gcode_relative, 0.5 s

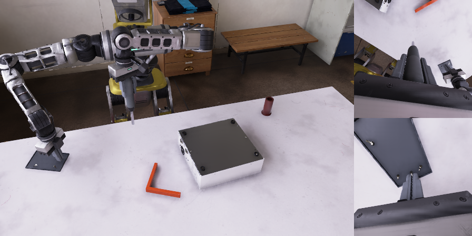R 346 -392 789, 0 10 -100, -82 57 6, 2. L 362 -80 1072, 1 0 -100, 42 -91 0, 30. Base. Camera 1271 -139 1710, -74 19 -65, 25 97 0

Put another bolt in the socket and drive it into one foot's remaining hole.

T1 G91 G1 X3.0 Y60.8 Z11.1 A11.8 B-10.7 C43.7 S0.0
T2 G91 G1 X0.0 Y0.0 Z0.0 A0.0 B0.0 C0.0 S0.0
